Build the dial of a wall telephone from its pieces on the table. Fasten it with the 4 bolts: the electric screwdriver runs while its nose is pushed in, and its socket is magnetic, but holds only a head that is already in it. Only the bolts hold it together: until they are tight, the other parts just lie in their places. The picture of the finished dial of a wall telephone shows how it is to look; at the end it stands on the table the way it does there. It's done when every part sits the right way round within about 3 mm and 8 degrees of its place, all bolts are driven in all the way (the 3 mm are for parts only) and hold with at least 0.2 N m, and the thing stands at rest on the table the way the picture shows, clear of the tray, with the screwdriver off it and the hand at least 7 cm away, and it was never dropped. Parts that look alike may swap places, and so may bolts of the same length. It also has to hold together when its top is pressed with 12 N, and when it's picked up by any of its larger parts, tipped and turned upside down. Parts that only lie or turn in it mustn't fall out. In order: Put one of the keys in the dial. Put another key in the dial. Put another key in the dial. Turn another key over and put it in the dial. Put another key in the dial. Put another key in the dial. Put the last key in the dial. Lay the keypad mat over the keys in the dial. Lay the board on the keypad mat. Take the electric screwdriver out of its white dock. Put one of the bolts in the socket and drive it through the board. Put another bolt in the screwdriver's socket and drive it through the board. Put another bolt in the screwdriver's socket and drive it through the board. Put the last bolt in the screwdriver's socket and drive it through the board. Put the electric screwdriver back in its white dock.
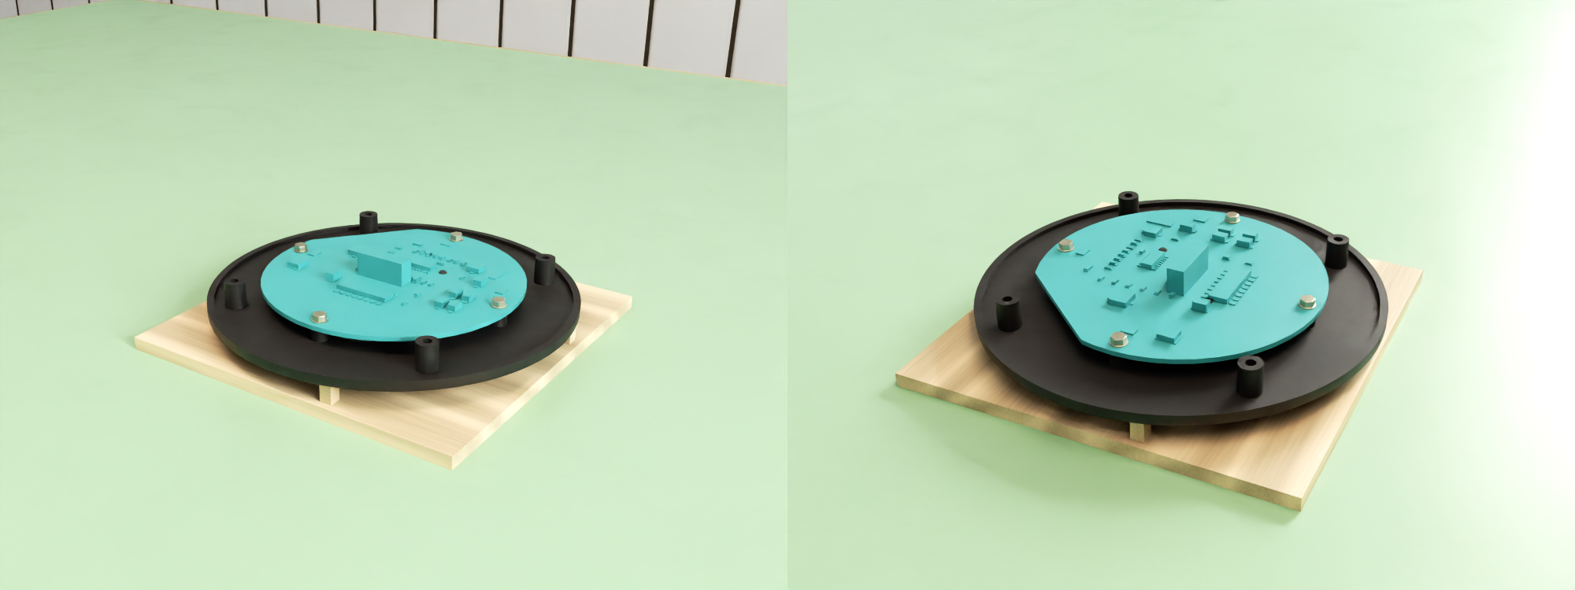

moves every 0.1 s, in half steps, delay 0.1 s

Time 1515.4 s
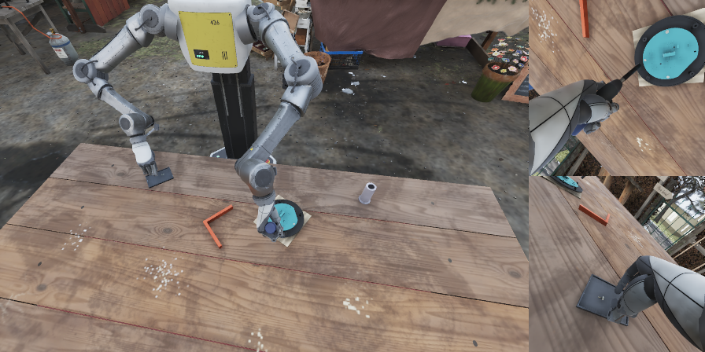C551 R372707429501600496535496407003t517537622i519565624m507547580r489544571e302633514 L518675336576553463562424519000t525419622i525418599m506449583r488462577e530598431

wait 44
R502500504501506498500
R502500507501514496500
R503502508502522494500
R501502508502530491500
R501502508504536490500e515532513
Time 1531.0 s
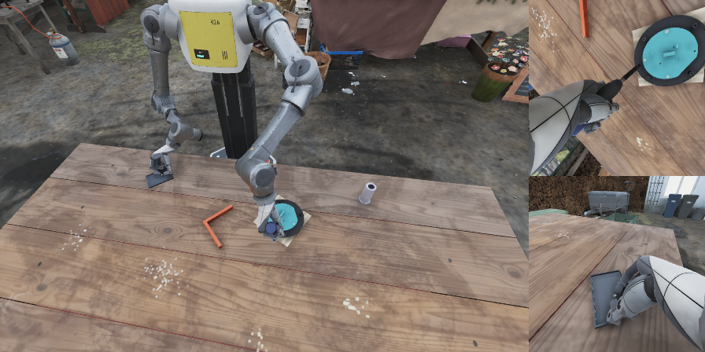C551 R378714431499585448400503507006t517535622i519566624m507547580r489544571e361684530 L518674336576553463562424519000t525419622i525418599m506449583r488462577e530598431

Ri499501500
hold
hold
hold
Rt500499500
Ri499501501
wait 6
Ri499502501
hold
hold
hold
Ri499502502
hold
Rt500502500i500499501
R499504502t501505500i501495500
R499506502
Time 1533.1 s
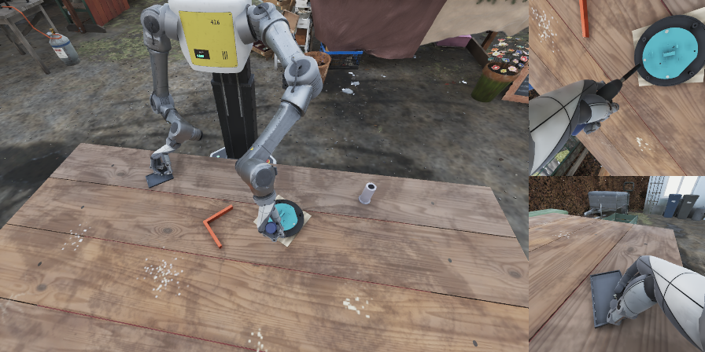C551 R378714431499585448400503507005t517535622i518566624m507547580r489544571e360684530 L518674336576553463562424519000t525419622i525418599m506449583r488462577e530598431

Rt501505500i501495500
Rt501504500i500496500
Rt501504501i500496501
Rt501504501i500496501
Rt500504501i500497501
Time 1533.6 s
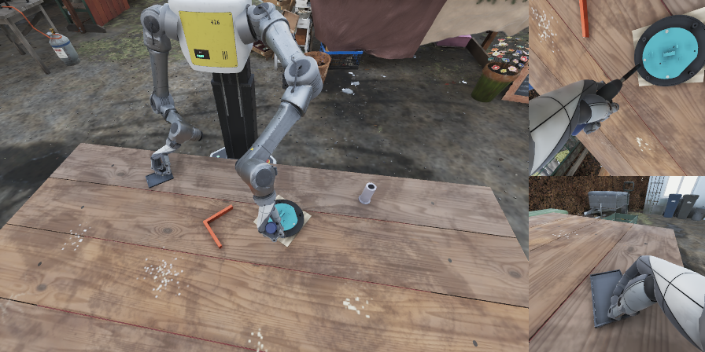C551 R378714431499585448400503507000t518542622i520558623m507547580r489544571e360684530 L518674336576553463562424519000t525419622i525418599m506449583r488462577e530598431

Rt500502499i500499499
Rt501505498i501495498m500500498r500500498
Rt501507497i501493496m500500496r500500497
Rt501506498i501493497r500500497
Rm500500497r500500497
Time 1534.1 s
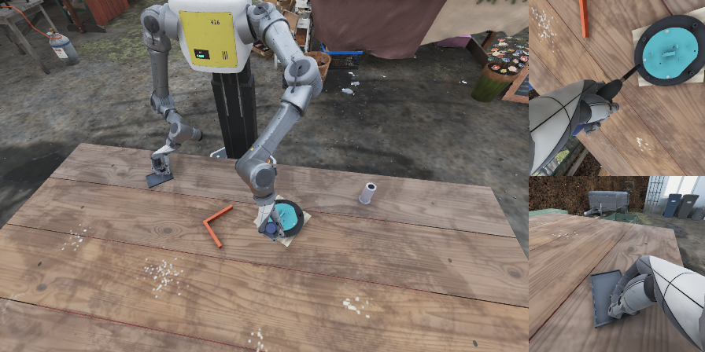C551 R378714431499585448400503507000t519544622i520556623m507547578r489544570e360684530 L518675336576553463562424519000t525419622i525418599m506449583r488462577e530598431

Rm500500497r500500497
Rm500500497r500500497
Rm500500497r500500497
Rm500500497r500501497
Rm500500497r500501497
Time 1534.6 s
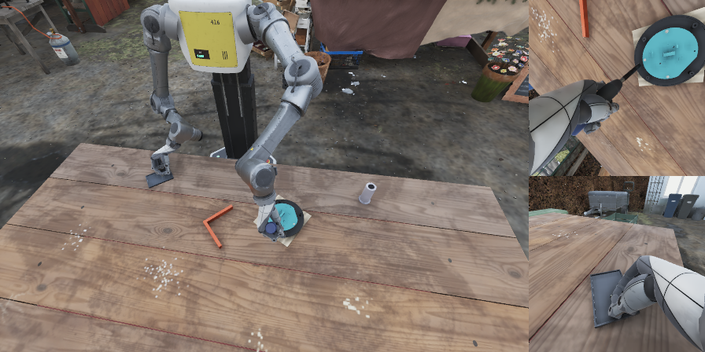C551 R378714431499585448400503507000t519544622i520556623m507547573r489544564e360684530 L518674336576553463562424519000t525419622i525418599m506449583r488462577e530598431

Rm500500497r500501497
Rm500500497
Rm500501498r500501498
Rm500501498
Rr499501499
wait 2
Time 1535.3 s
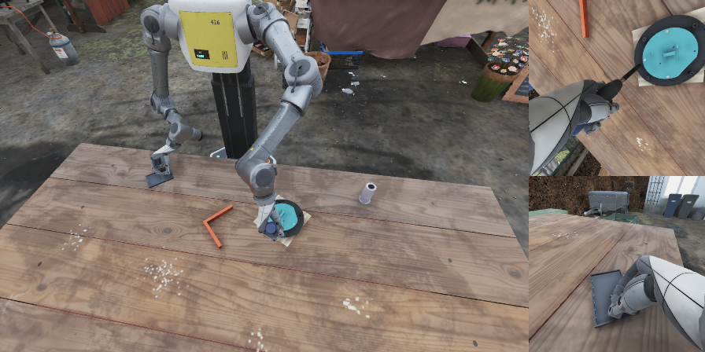C551 R378714431499585448400503507000t519544622i520556623m507548568r489546560e360684530 L518674336576553463562424519000t525419622i525418599m506449583r488462577e530598431

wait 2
R499498504
R497492503
R499486502
R499480502
R500480503
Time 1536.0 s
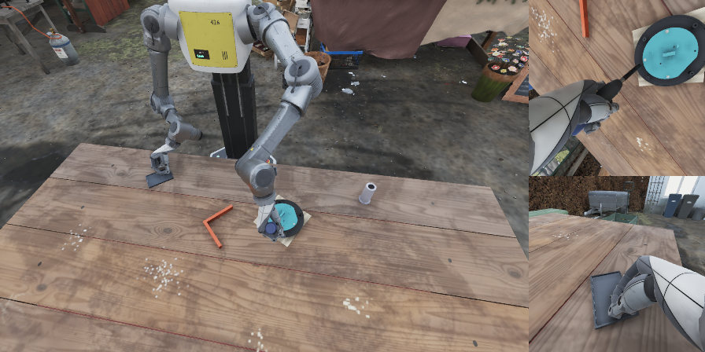C551 R378713431499585448400503507000t519544622i520556623m507548568r488546560e360684530 L518675336576553463562424519000t525419622i525418599m506449583r488462577e530598431

R499482502
R499488502
hold
hold
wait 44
R505496504497498500500 L495490506
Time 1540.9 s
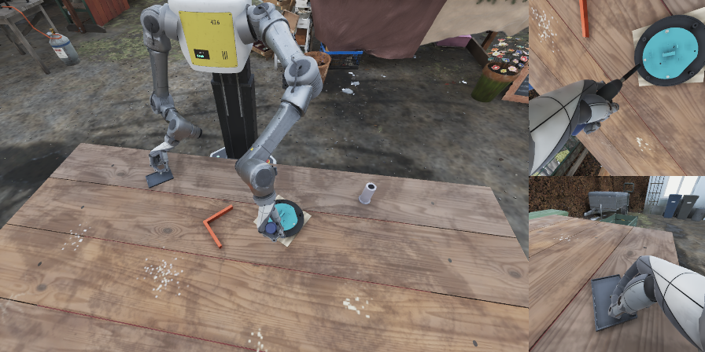C551 R378710431499585448400503507000t519544622i520556623m507548568r488546560e361684529 L518674336576553463562424519000t525419622i525418599m506449583r488462577e530598431

R516494509497494500500 L485478514
R526494515494488500500 L469468526502498501500
R537498519489480501500e480498523 L446470540504496501500e491476495
R538502520483472501500 L427478550507494501500
R538506520482470500500 L417490555510492504500
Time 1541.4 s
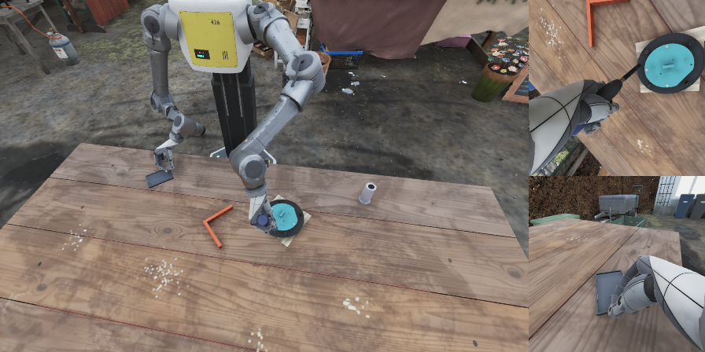C551 R384709434504582443400502495000t519544622i520556623m507548568r488546560e359684533 L510670342577554465562424518000t525419622i525418599m506449583r488462577e531594431

R538508520483468498500 L417498555513490503500
R541508517483468495500 L421502556514488502500
R538512517484472494500e463488524 L423506557516488503500e451502486
R528516517487480497500 L423510557516486503500
R518516513491486498500 L420514558517486505500
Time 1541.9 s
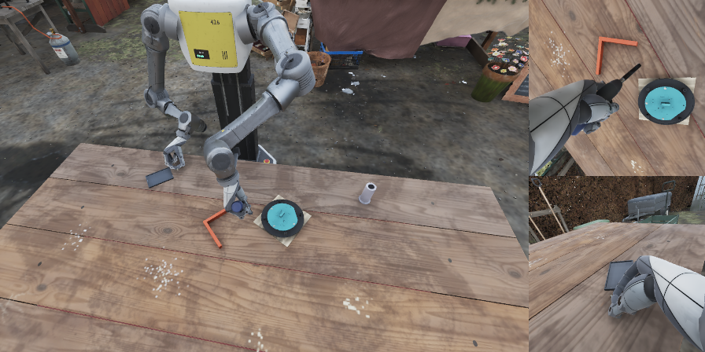C551 R395712438522573435405501469000t519544622i520556623m507548568r488546560e351682541 L490671356578558478562423515000t525419622i525418598m506449583r488462577e524593428

R508510507 L422518559517486505500
L424520559516486506500
R500500503 L427524561516486506500e446518495
Re498500496 L427524561517484505500
R500498503 L426524563517484505500e442524497
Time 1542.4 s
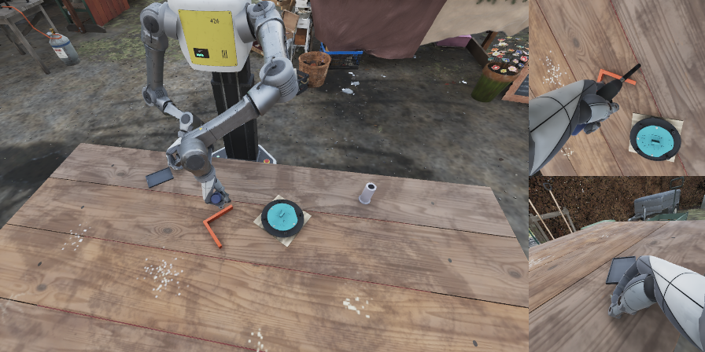C551 R397714439525571434406501466000t519544622i520556623m507548568r488546560e349680543 L471677371578563495563423512000t525419622i525418598m506449583r488462577e511596426

L425528564517486505500
L426522560516486506500
L428532564516486506500
L429532563516486506500
L427534561517484507500
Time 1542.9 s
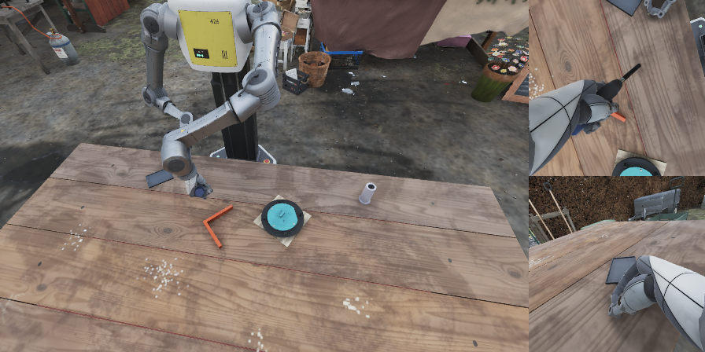C551 R397714439525571434406501466000t519544622i520556623m507548568r488546560e348681543 L450685389575564517564424508000t525419622i525418598m505449583r488462577e498603427

L427538561517484507500
L432544562516486506500e441538515
L436548564516486506500
L445548556513488506500
L460544539509492505500
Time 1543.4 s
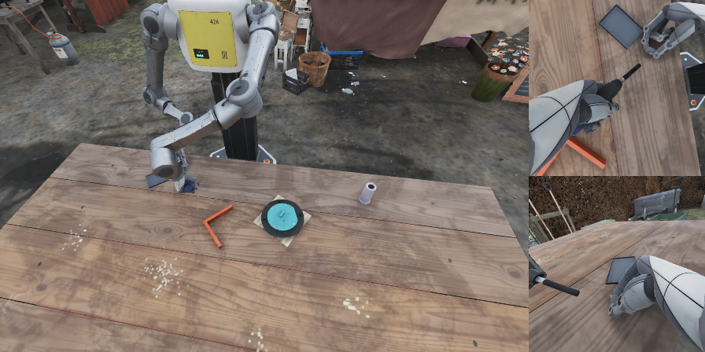C551 R397714439525571434406501466000t519544622i520556623m507548568r488546560e348681543 L432696404569563535566425506000t525419622i525418598m505449583r488462577e483614430

L477532523505494504500
L491516511
hold
hold
hold
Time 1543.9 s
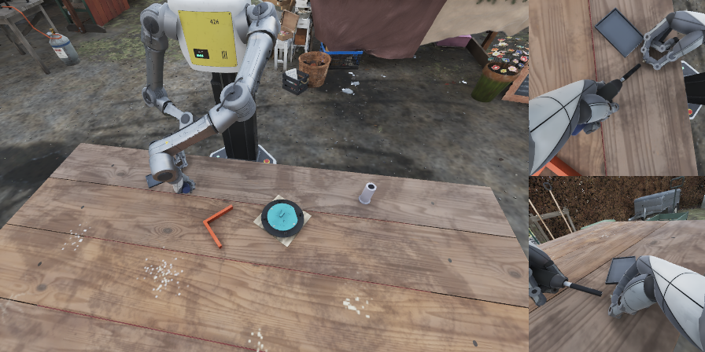C551 R397714439525571434406501466000t519544622i520556623m507548568r488546560e348681543 L426704410566563541567426505000t525419622i525418598m505449583r488462577e477620434

hold
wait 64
L500498506
L495498514497500500500
L491498522496500499500
L494498519
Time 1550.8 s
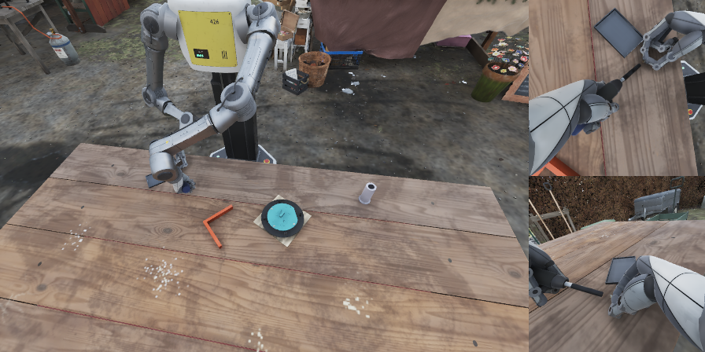C551 R397714439525571434406501466000t519544622i520556623m507548568r488546560e348681543 L426704411566563541567426505000t525419622i525418598m505449583r488462577e478620434

L498498511
L499500507
L499500504
hold
L500498503
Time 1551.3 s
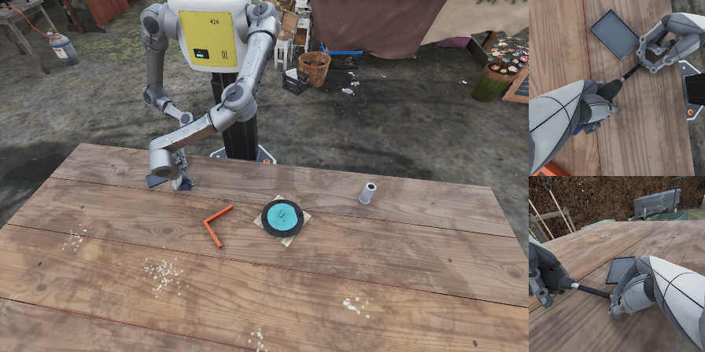C551 R397714439525571434406501466000t519544622i520556623m507548568r488546560e348681543 L424704414567563540566425506000t525419622i525418598m505449583r488462577e478620434

hold
hold
hold
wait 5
Rt501508497i502493496
Rt501510496i502491495
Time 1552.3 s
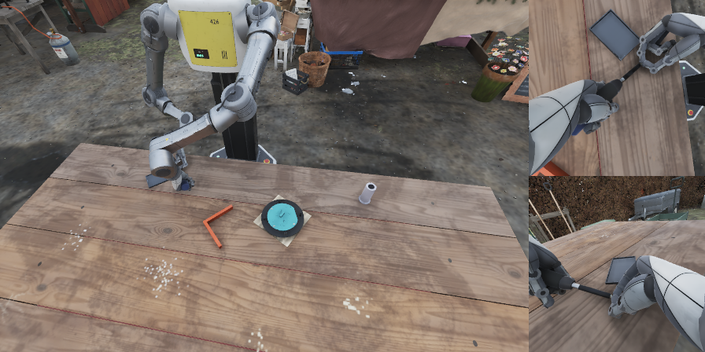C551 R397714439525571434406501466000t519544622i520556623m507548568r488546560e348681543 L424705414567563540566425506000t525419622i525418598m505449583r488462577e478620434

Rt501510496
Rt501510496
Rt501510496
Rt501510496
Rt501510496
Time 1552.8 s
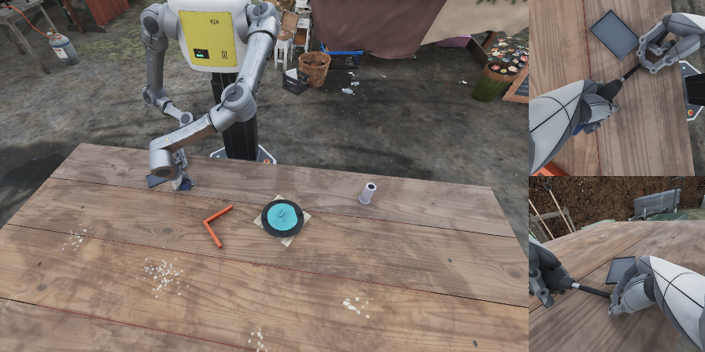C551 R397714439525571434406501466000t519544622i520556623m507548568r488546560e348681543 L424705414567563540566425506000t525419622i525418598m505449583r488462577e478620434

Rt501510496
Rt501510496
Rt501510496
Rt501510496
Rt501510496 L502496504497502500500
Rt501510496 L499496507
R502496501t501510496 L498496509497502500500
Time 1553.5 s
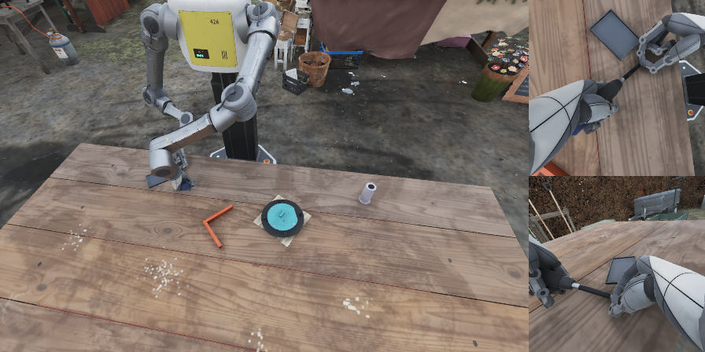C551 R397714439525571434406501466000t519545622i520556623m507548568r488546560e348681543 L424704414567563540566425507000t525419622i525418598m505449583r488462577e478620434

Rt501510496 L494496510497504497500
Rt501510496 L492494512495504496500
Rt501510496 L490494515494506495500
Rt501510496 L491496513494506498500
Rt501510495 L494496510497506497500
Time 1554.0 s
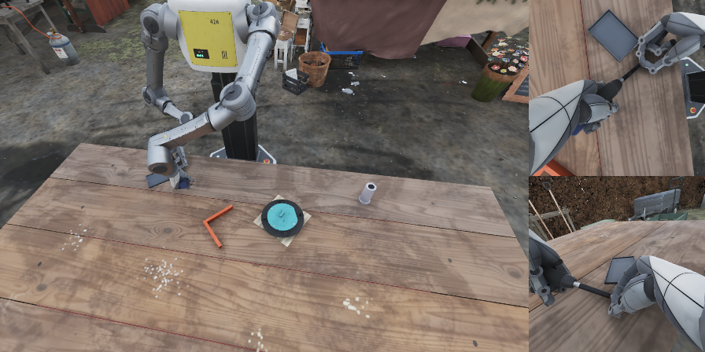C551 R396714440525571434406501466000t519545623i520556624m507548568r488546560e348681544 L423704415569562536564424508000t525419622i525418598m505449583r488462577e477619434

Rt501509495 L499496507497504497500
R504496495t501509495 L502494501
R505494497t501510495 L504492498
Rt501510495 L504490495498504499500
Rt501510495 L501488496497504497500
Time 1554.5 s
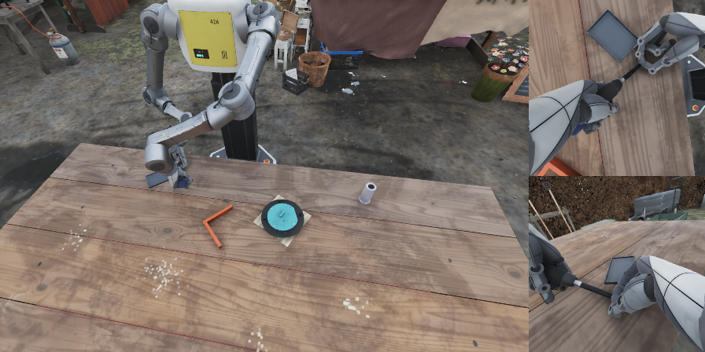C551 R396714439525571434406501466000t519545623i520556623m507548568r488546560e348681544 L422703415570562534563423509000t525419622i525418598m505449583r488462577e476618434

Rt501510495 L500488497495504496500
Rt501510495 L500490500
Rt501510495 L499494504497502500500
Rt501510495 L499498507
Rt501510495 L498502509
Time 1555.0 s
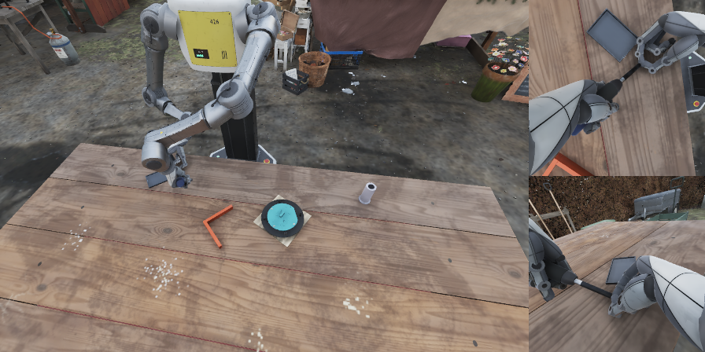C551 R397713439525571434406501466000t519545623i520556623m507548568r488546560e349681543 L422701414573561531562422509000t525419622i525418598m505449583r488462577e475617434

Rt501510495 L499504510
Rt501510495 L497504513e490500502
Rt501510495 L497504513
Rt501510495 L498502511
Rt501510495 L501500508
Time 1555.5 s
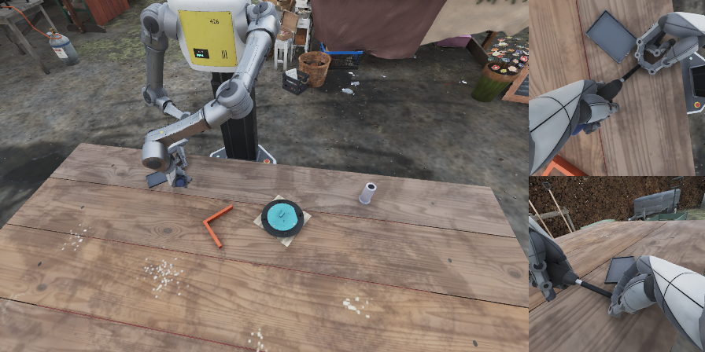C551 R396714440525571434406501466000t519545623i520556623m507548568r488546560e348681544 L421702415572561531562422509000t525419622i525418598m505449583r488462577e474617434

R504494495t501510495 L502496501
Rt501510495 L503494500
Rt501510495 L503494497
Rt501510495 L503494497
Rt501510495
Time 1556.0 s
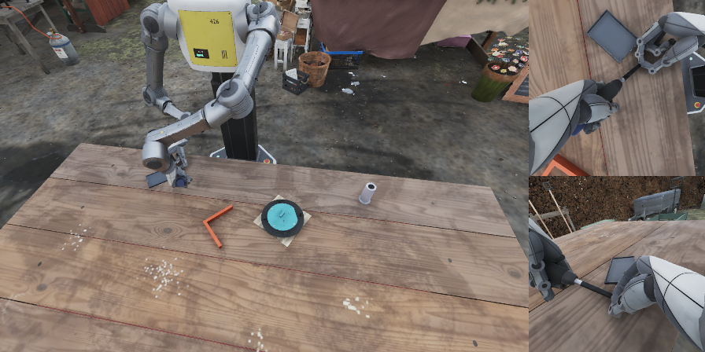C551 R396714439525571434406501466000t519545622i520556623m507548568r488546560e348681544 L422701415572562531562422509000t525419622i525418598m505449583r488462577e475616433

Rt501510495
Rt501510495
Rt501510495
Rt501510495
Rt501510495
Rt501510495
Rt501510495
Rt501508496i501493496
Rt500507497i500494497
Rt500506497i500495498
Rt500505498i500496499m500500501r501500501
Rt500505498
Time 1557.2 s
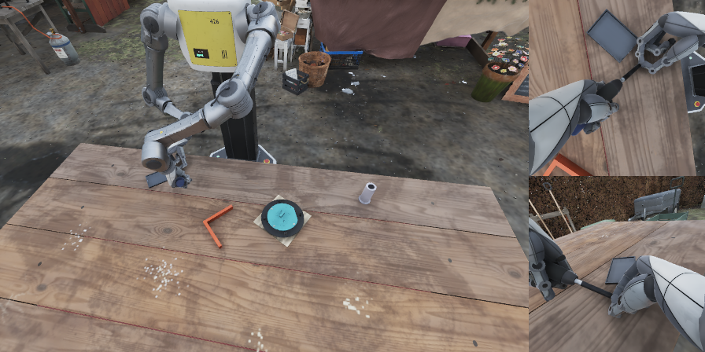C551 R396713439525571434406501466000t519544623i520556624m507548568r489546560e348681543 L422701414573561531562422509000t525419622i525418598m505449583r488462577e474616434

Rt500504498i501497499m500500502r500499502
Rt500504498m500500503r500499502
Rt500504498r500499502
Rt500504498i500498499m499499502r500500502
Rt500504498m499499502r500500502
Rt500504498
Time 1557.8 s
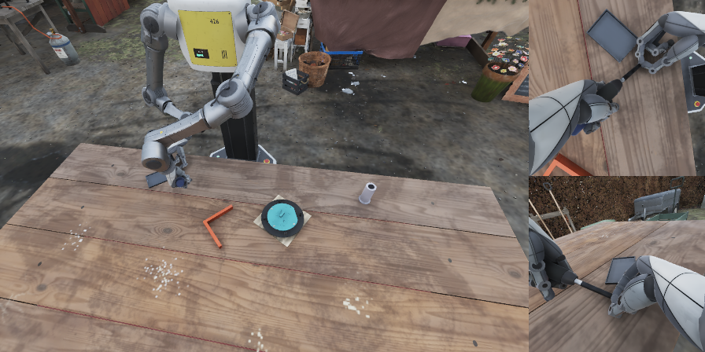C551 R396713439525571434406501466000t519544623i520556624m507548571r489545563e348681543 L422701414573561531562422509000t525419622i525418598m505449583r488462577e474616434

Rt500504498 L503496503
Rt500504498 L506494500
Rt500504498 L510494495
Rt499504498m500500501r500499501 L515498489503498503500
Rt499504498 L519500485508494507500
Rt499504498 L521500482509494508500
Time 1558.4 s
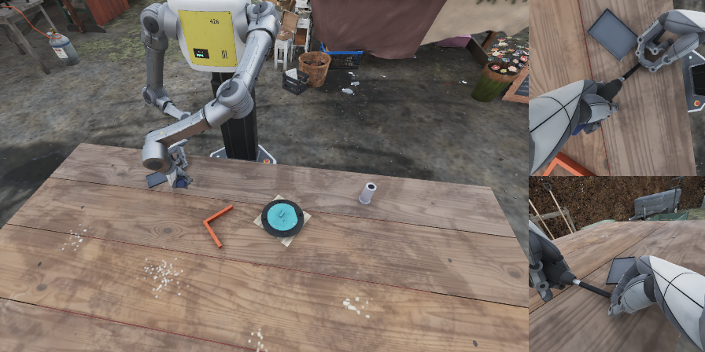C551 R397713439525571434406501466000t519544623i520556624m507547572r489545565e348681543 L423701413572561532562422509000t525419622i525418598m505449583r488462577e475616433

Ri500497499 L520500480506496508500
L512500489503498505500
hold
hold
hold
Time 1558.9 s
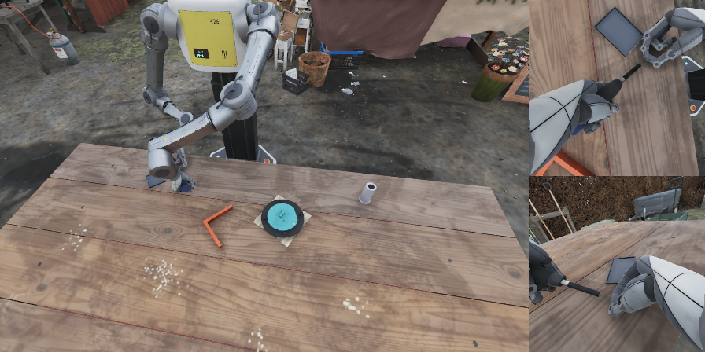C551 R397713439525571434406501466000t519546622i520555624m507547573r489544565e348681543 L426702410568563537565425507000t525419622i525418598m505449583r488462577e478618433

R502500501
hold
hold
hold
hold
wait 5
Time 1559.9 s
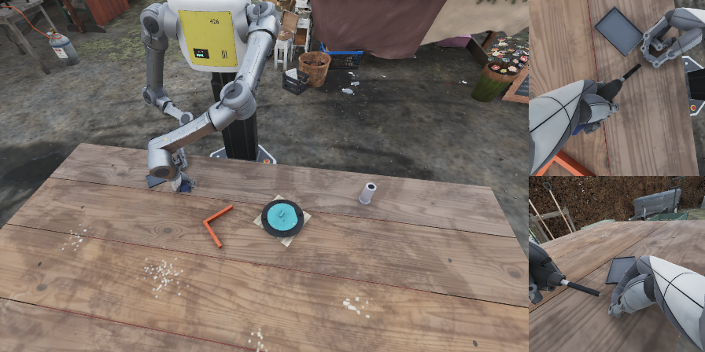C551 R397714439525571434406501466000t519546622i520555624m507547573r489544565e348681543 L426702410569562537565424507000t525419622i525418598m505449583r488462577e478618433

hold
hold
hold
hold
hold
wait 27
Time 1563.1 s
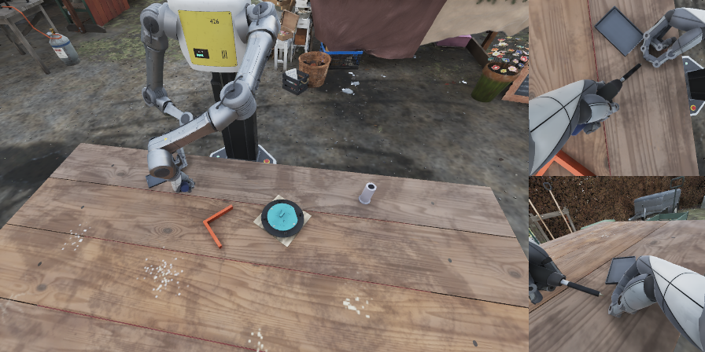C551 R397714439525571434406501466000t519546622i520555624m507547573r489544565e348681543 L426702410569562537565424507000t525419622i525418598m505449583r488462577e478618433

hold
hold
hold
hold
hold
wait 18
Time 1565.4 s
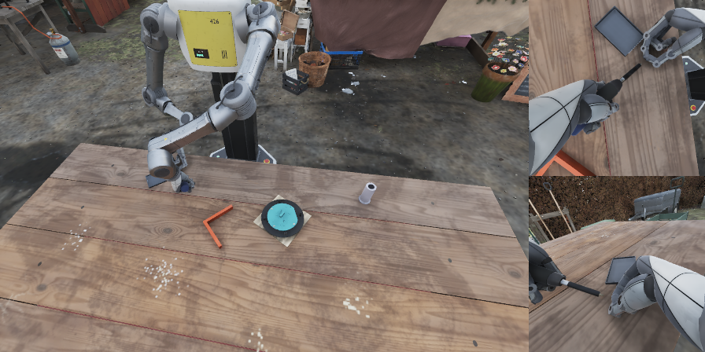C551 R397714439525571434406501466000t519546622i520555624m507547573r489544565e348681543 L426702410569562537565424507000t525419622i525418598m505449583r488462577e478618433

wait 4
L503494503
L506478500499500502500
R502494501 L515462495494502500500
R496478502t499497500i500503499m500500502r500500502 L539448483490506499500
R487460502502498501500t498488500i499512500m500501504r500499504 L559442475484510497500e561450473
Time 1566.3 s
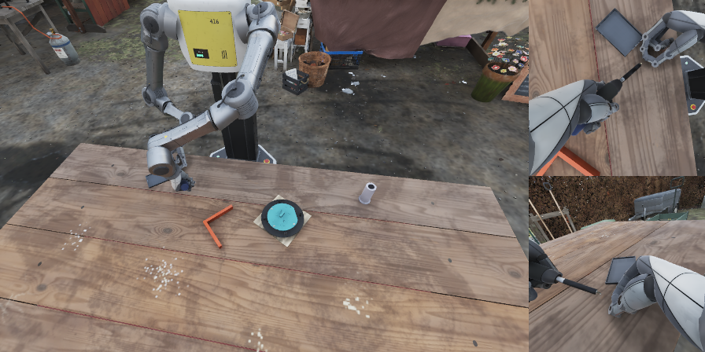C551 R396713439525571434406501466000t519546622i520555624m507547573r489544565e348681543 L428698409569563536565424508000t525419622i525418598m505449583r488462577e480615432

R466446499507490504500t497482501i498518500m500501505r500499506 L573444468480512496500
R447442496513480506500i498516500m500501504e425466482 L577454470479514497500
R437450496516474509500t499491500 L582458468479514497500
R439460494519470512500i499503500m500500502 L583460469480514496500
R444466494521468513500m500499502e409434470 L584462468480514496500
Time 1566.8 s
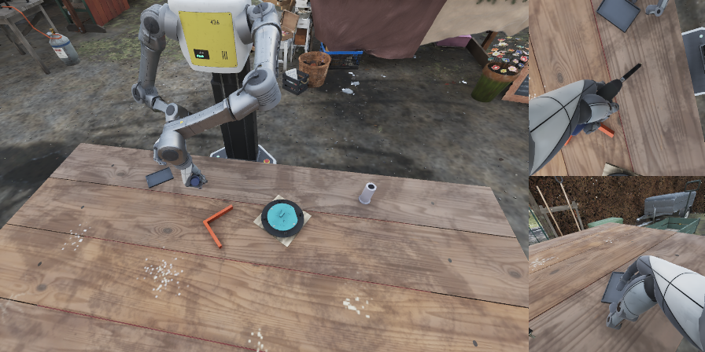C551 R386702438530577444411501454017t516528623i518574623m507548579r489543571e335675541 L446686400574565516564424514000t525419622i525418598m505449583r488462577e500602426

R451470495519468514500 L583466466480514496500
R453474496518470516500 L582470468478514494500
R454476497518468516500e427424473 L580472472478514494500e562468509
R454478497517468517500 L582474473480512496500
R454478497515468519500 L582476473481512497500
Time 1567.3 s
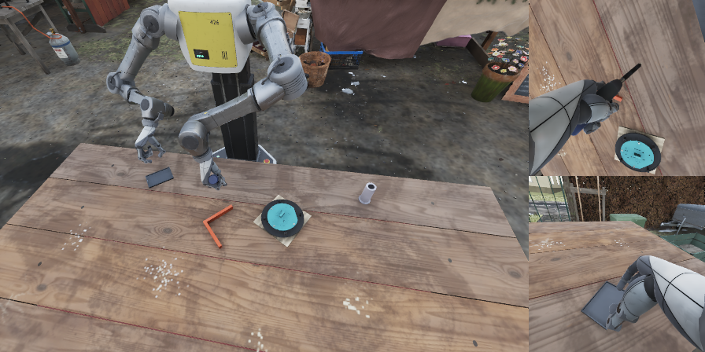C551 R373695438532589467428500431018t516527622i517575623m507547580r489543572e313657535 L468677390578562494562425521000t525419622i525418598m505449583r488462577e520593427

R456480496514468518500 L582482476481512497500
R457482497514470518500 L582482476480512496500
R459484496513470519500e460426476 L583486475480512496500
R459484496511468521500 L585488473483512495500
R457486497510468522500 L586490475484512497500e560490529
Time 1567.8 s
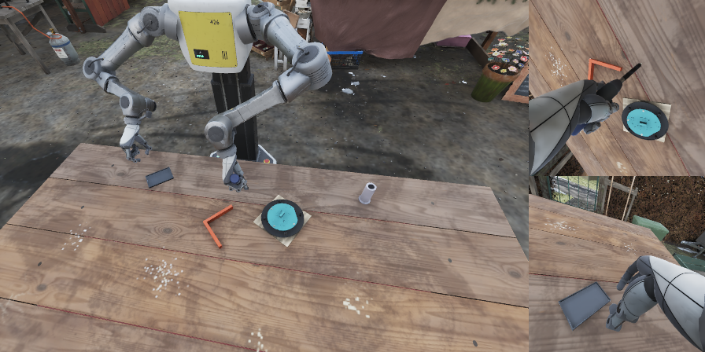C551 R361691437523597487451500413018t516527622i517575623m507547580r489543572e300637530 L489672382578557474562427527000t525419622i525418598m505449583r488462577e538589433

R457486500507468522500e475438489 L586492475484512497500
R456486501507470522500 L586494475484510497500e554496532
R456490501506472521500e480454493 L586500475484510497500
R460486497502478515500 L586496469486508498500e549494532
R469496502502484510500 L592510474490508499500
